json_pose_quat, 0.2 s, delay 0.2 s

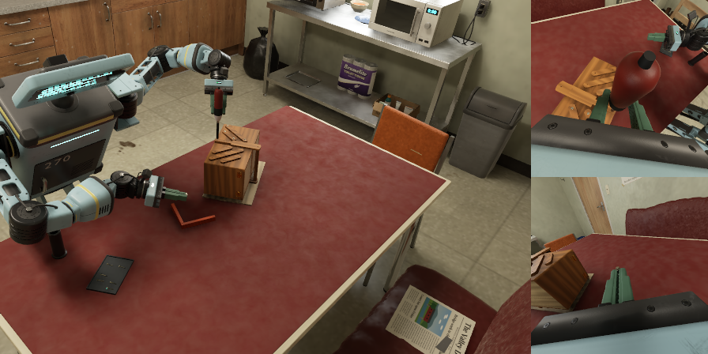R 511 178 177, 66 72 -22, 73 -68 -1, 2. L 321 510 312, 52 -49 -70, -68 -73 0, 33. Base. Camera 1482 -586 1174, -51 63 -59, 73 68 8
{"right": {"position": [0.511, 0.178, 0.177], "rotation": [0.255, -0.717, -0.307, -0.572], "gripper": 0.002}, "left": {"position": [0.321, 0.510, 0.312], "rotation": [0.144, 0.857, -0.338, 0.361], "gripper": 0.033}, "base": [0.000, 0.000, 0.000]}

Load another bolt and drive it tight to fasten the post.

{"right": {"position": [0.511, 0.194, 0.206], "rotation": [0.266, -0.681, -0.299, -0.613], "gripper": 0.000}, "left": {"position": [0.321, 0.510, 0.308], "rotation": [0.143, 0.857, -0.339, 0.362], "gripper": 0.023}}
